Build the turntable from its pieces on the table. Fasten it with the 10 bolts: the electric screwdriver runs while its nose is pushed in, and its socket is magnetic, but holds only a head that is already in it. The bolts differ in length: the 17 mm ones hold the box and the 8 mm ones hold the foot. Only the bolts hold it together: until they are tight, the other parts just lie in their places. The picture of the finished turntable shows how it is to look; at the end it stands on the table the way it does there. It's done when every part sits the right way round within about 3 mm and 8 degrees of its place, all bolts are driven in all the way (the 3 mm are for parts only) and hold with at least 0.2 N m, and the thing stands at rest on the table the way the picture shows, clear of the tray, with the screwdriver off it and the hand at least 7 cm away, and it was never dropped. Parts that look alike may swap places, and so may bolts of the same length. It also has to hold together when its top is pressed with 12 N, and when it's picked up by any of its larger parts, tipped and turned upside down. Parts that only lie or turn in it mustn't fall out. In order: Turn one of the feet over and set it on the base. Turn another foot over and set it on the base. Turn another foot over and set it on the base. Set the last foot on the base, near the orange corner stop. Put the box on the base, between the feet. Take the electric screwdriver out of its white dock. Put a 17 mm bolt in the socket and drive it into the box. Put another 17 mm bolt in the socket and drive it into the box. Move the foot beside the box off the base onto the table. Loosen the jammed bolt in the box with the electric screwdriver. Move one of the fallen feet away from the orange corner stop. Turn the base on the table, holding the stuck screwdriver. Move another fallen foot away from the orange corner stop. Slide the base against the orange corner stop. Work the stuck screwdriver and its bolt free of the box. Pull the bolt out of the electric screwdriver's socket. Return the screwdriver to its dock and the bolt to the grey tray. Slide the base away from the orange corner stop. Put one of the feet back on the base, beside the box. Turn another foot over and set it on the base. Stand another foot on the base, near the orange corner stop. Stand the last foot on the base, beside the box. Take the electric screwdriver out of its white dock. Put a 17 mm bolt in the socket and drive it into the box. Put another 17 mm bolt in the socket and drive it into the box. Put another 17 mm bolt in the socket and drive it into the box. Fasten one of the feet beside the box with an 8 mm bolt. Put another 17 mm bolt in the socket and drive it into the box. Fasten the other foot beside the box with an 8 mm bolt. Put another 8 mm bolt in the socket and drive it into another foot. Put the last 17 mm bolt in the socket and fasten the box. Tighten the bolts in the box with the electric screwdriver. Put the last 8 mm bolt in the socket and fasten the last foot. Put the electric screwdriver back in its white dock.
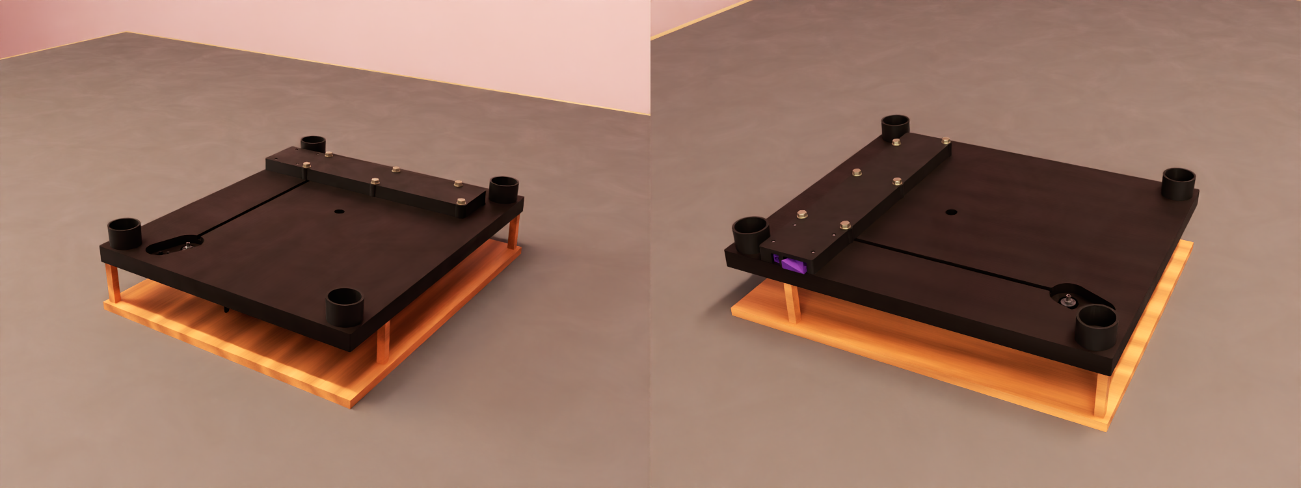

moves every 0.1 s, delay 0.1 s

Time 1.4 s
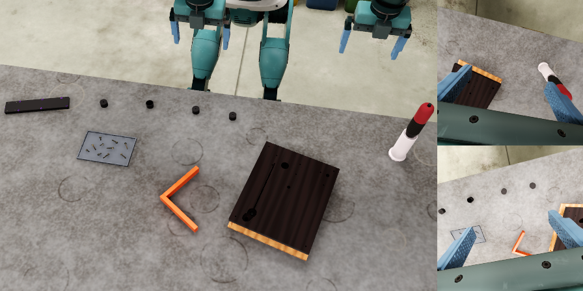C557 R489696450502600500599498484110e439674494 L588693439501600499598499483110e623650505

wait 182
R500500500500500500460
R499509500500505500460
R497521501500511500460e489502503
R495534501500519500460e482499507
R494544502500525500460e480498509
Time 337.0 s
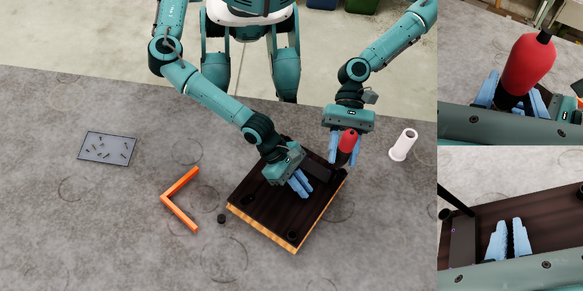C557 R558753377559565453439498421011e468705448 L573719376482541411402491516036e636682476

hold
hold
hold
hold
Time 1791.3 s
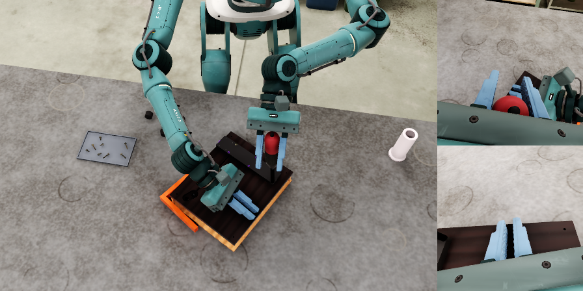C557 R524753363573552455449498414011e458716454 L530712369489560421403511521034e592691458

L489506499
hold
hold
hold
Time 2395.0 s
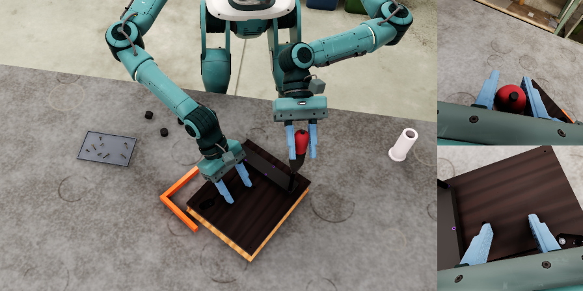C557 R515753378542578454428498431056e442702457 L548706372505550414400499494034e606689460

L497503498500500499500
L497503498
L497503499
L498503498501500500500
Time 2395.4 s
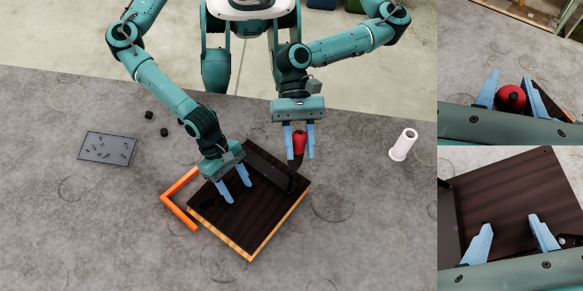C557 R515753378542578454428498431056e442702457 L547706373505550413400500494034e605689460

L498503498501500499500
L498503498
L498503498
L498503498
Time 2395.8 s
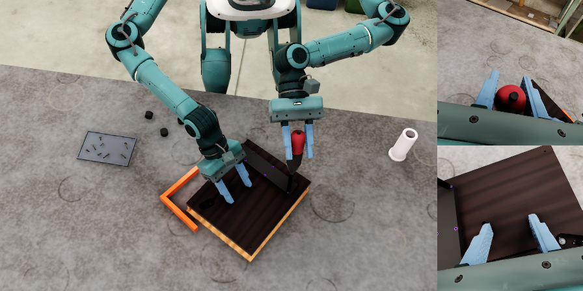C557 R515753378542578454428498431056e442702457 L546706372506550413400501494034e605689460

L498503497501500499500
hold
hold
hold
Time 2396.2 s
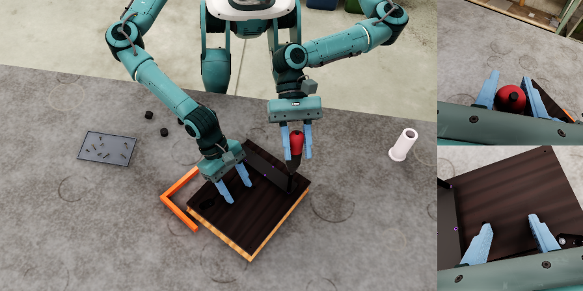C557 R515753378542578454428498431056e442702457 L546706372506550413400503494034e604689459

hold
L499503498
hold
hold
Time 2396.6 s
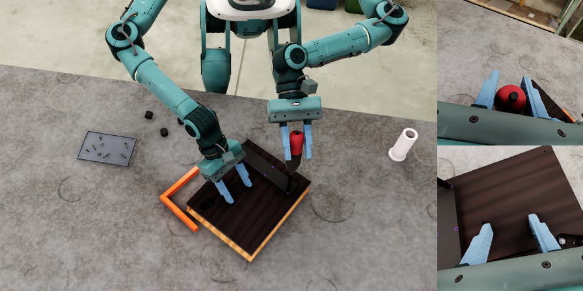C557 R515753378542578454428498431056e442702457 L546706372507550413400503494034e604689459

hold
hold
hold
hold
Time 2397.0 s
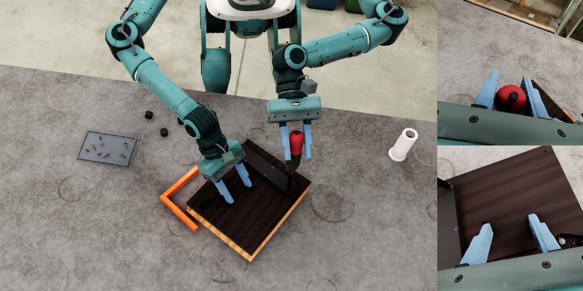C557 R515753378542578454428498431056e442702457 L546706372507550413400503494034e604689459

hold
hold
L500503498
hold
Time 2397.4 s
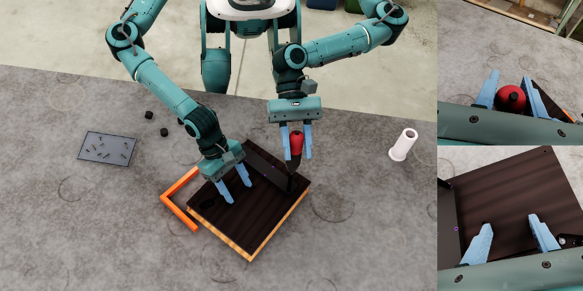C557 R515753378542578454428498431056e442702457 L546706372506549413400503494034e604689459

hold
hold
hold
hold
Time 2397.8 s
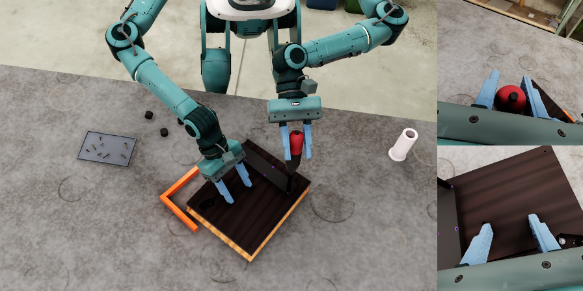C557 R515753378542578454428498431056e442702457 L546706372506550413400503494034e604689459

hold
hold
hold
hold
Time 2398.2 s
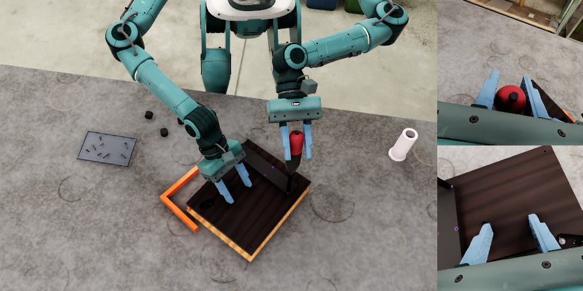C557 R515753378542578454428498431056e442702457 L546706372507550413400503494034e604689459

hold
L499503497
L498503496502500499500
L496503495
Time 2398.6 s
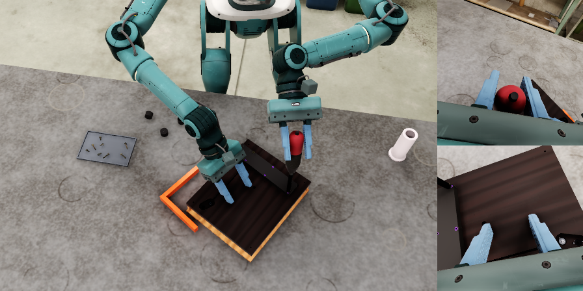C557 R515753378542578454428498431056e442702457 L546706372507550414400503494033e603689459

L495503494502499498500
L495503493502500498500
L496503493502500498500
L496503493502500499500
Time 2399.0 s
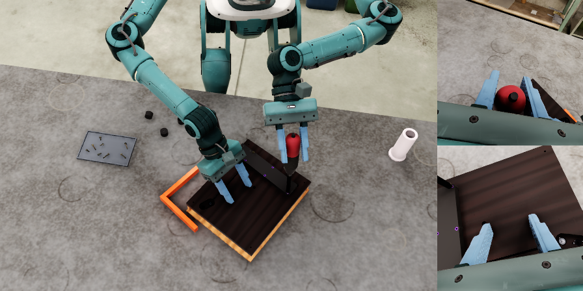C557 R515753378542578454428498431056e442702457 L544706370509552415400507494034e599688459

L498503494502500499500
L499503495
L500503496501500500500
L500503496
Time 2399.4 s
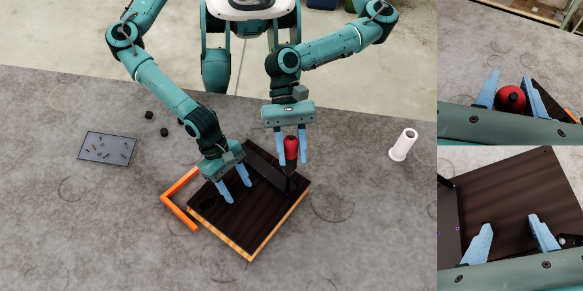C557 R515753378542578454428498431056e442702457 L543706369509553416401508494034e597687459

L500503496501500500500
L500503496
L499503496501500499500
L500503495
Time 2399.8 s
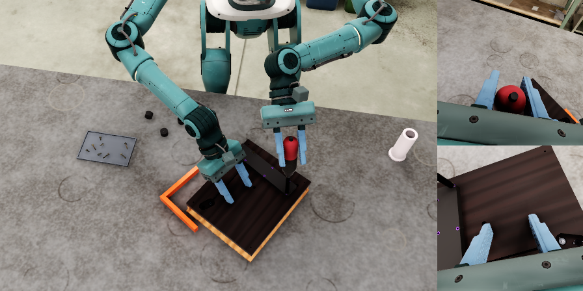C557 R515753378542578454428498431056e442702457 L542706368510554417401509494034e596687458

hold
L500503496501500500500
L500503496
L500503496
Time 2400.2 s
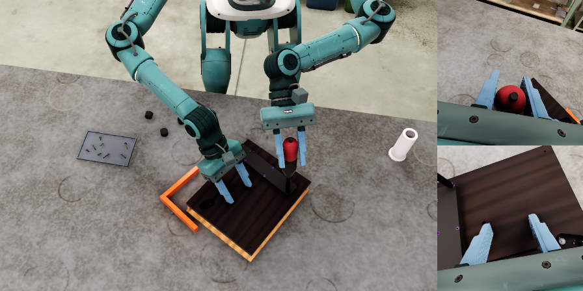C557 R515753378542578454428498431056e442702457 L542706368510556417401509494034e595686458

hold
hold
hold
hold
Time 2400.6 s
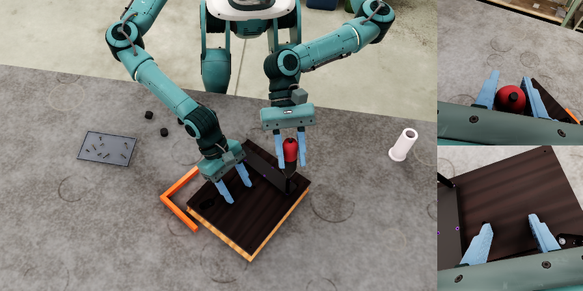C557 R515753378542578454428498431056e442702457 L542707368510556417401509495034e595686458

hold
hold
hold
hold
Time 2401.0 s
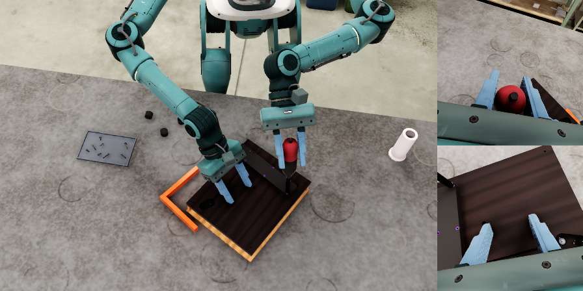C557 R515753378542578454428498431056e442702457 L542707368510556417401509494034e595686458

hold
hold
hold
hold
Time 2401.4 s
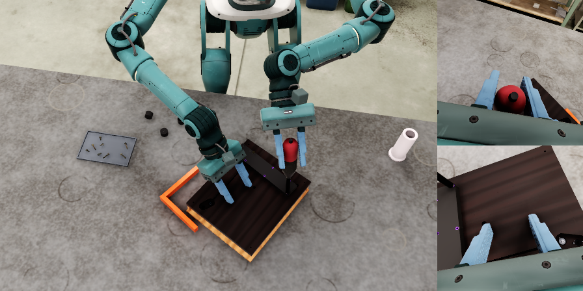C557 R515753378542578454428498431056e442702457 L542707368510555417401509494034e595686458

hold
hold
hold
hold
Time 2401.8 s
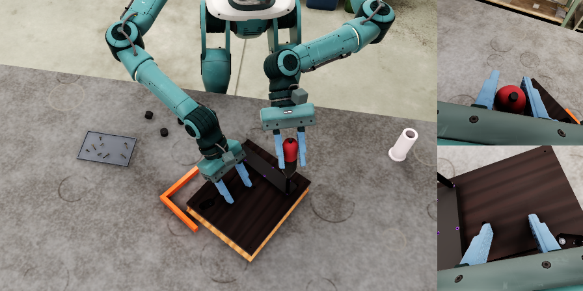C557 R515753378542578454428498431056e442702457 L542707367510555417401509494034e595686458

hold
hold
hold
hold
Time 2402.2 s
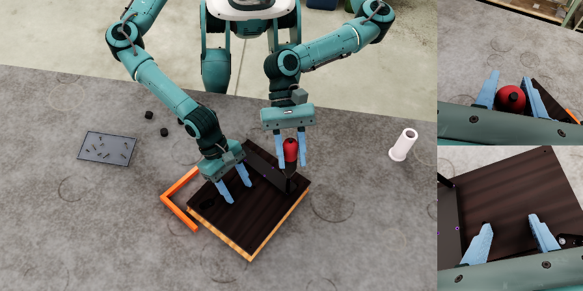C557 R515753378542578454428498431056e442702457 L542707367510555417401509494034e595686458

hold
hold
hold
L501503496501499500500
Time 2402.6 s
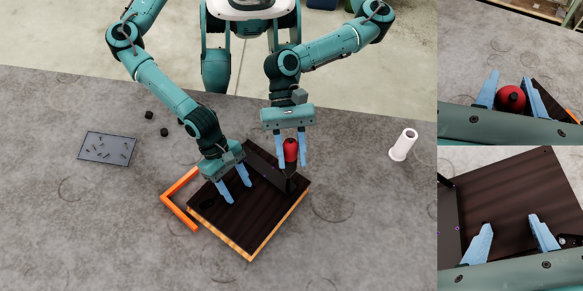C557 R515753378542578454428498431056e442702457 L542707367510555417401509494034e595686458

L501503494502499500500
L500502493502500499500
L500502493502500499500
L501503492502500500500
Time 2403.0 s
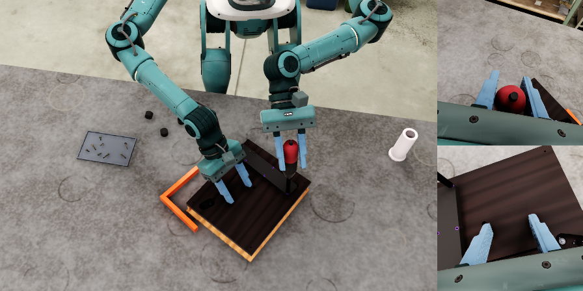C557 R515753378542578454428498431056e442702457 L543707366511558419401510494034e592686458

L501503491502500500500
L501502492502500500500
L501502495
L501502496
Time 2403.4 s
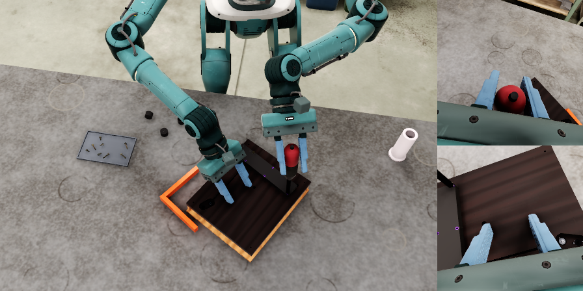C557 R515753378542578454428498431056e442702457 L543707364510561421401509494034e590685458

L502502496500500499500
L502502495
L502501495500500499500
L502501495
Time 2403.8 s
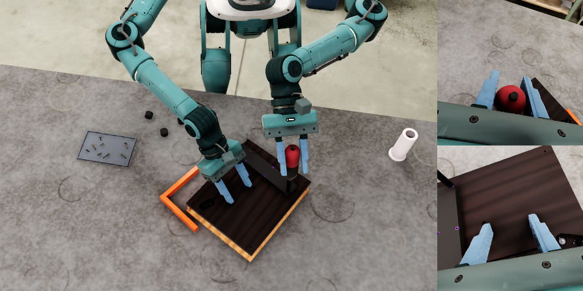C557 R515753378542578454428498431056e442702457 L543707363510562422401509494034e589685458

L502501495500500500500
hold
L501501496
L501501496
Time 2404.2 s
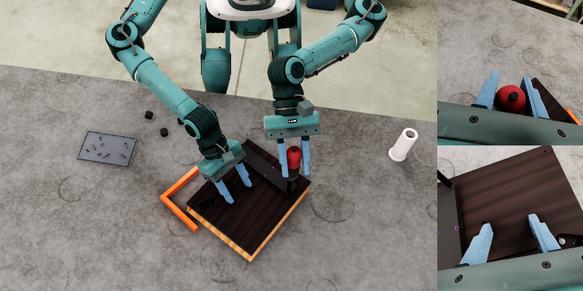C557 R515753378542578454428498431056e442702457 L544707363510563423401508494034e589685458

L502501496500500499500
hold
hold
hold
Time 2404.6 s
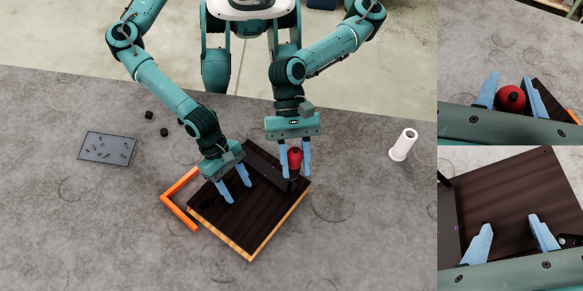C557 R515753378542578454428498431056e442702457 L544707362510564423401508494034e589685458

hold
hold
hold
hold
